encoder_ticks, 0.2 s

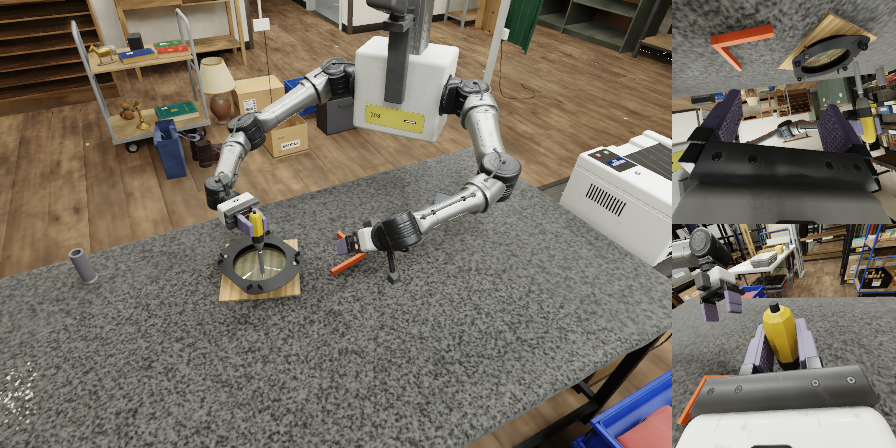R joints 69 34 -68 62 -24 42 -89, 726 -150 253, 40 92 -4, 92 -39 3, 29. L joints 83 26 -85 61 127 -77 75, 631 90 195, -23 -66 -71, 75 -58 30, 94. Torso joints 277. Base. Camera 1383 358 942, -70 -31 -65, -41 91 0
2832,2433,1275,2754,1777,2526,1040,29,2988,2339,1077,2745,3499,1171,2902,94,277,0,0,2048

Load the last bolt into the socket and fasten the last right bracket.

2829,2416,1270,2715,1774,2534,1043,0,2988,2340,1077,2746,3499,1171,2902,94,277,0,0,2048
